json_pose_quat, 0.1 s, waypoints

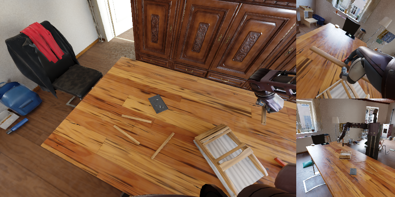R 409 -551 309, 16 -18 -97, -58 -81 5, 4, tips 15 27 90, 15 49 92, 6 38 53, -8 36 47, -18 35 43. Base. Head -4 53. Camera 125 -9 801, 60 -4 -80, -7 -100 0
{"arm": {"position": [0.409, -0.551, 0.309], "rotation": [0.062, 0.946, -0.300, 0.103], "gripper": 0.004, "thumb": [0.015, 0.027, 0.090], "index": [0.015, 0.049, 0.092], "middle": [0.006, 0.038, 0.053], "ring": [-0.008, 0.036, 0.047], "little": [-0.018, 0.035, 0.043]}, "base": [0.000, 0.000, 0.000], "head": [-0.070, 0.926]}

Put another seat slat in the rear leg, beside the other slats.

{"arm": {"position": [0.407, -0.545, 0.302], "rotation": [0.029, 0.963, -0.249, 0.104], "gripper": 0.000, "thumb": [0.015, 0.034, 0.088], "index": [0.016, 0.043, 0.088]}, "head": [-0.076, 0.926]}
